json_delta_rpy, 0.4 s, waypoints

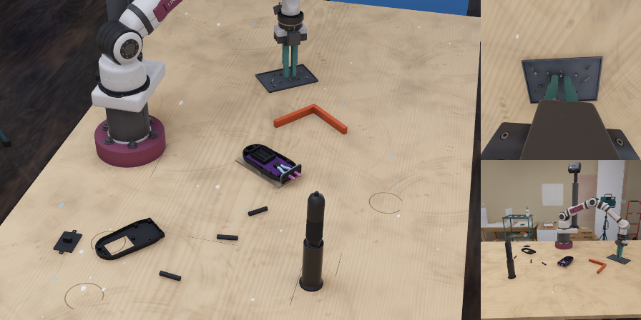R 309 399 28, 2 -5 -100, -87 -50 0, 10. Camera 686 -1460 1160, -21 77 -60, 96 26 -1

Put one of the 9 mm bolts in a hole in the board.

{"arm": {"position": {"x": -0.3, "y": 1.3, "z": -12.4}, "rotation": {"roll": 0.2, "pitch": 0.0, "yaw": 0.1}}}
